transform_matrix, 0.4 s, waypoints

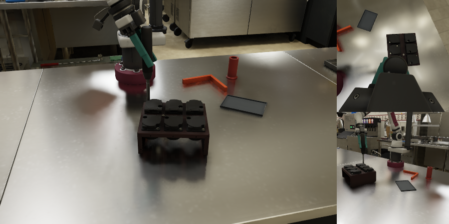R 394 2 219, 21 45 -87, 91 -41 1, 30. Camera 1201 -133 531, -84 19 -51, 22 98 1
matrix: 0.347 0.914 0.212 0.394 0.797 -0.406 0.447 0.002 0.495 0.014 -0.869 0.219; gripper: 0.030

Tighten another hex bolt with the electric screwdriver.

matrix: 0.347 0.912 0.217 0.401 0.796 -0.409 0.446 0.031 0.496 0.017 -0.868 0.230; gripper: 0.001
